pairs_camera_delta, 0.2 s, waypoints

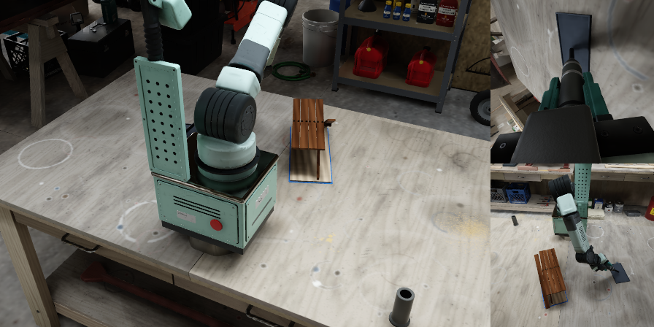R -113 -190 1788, -70 57 43, 71 58 39, 31. Camera 1003, -1 -81 -58

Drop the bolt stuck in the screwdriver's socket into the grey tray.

position x=+2 y=+0 z=+0 rotation rx=+0.0 ry=+0.0 rz=-0.1 grip=-31
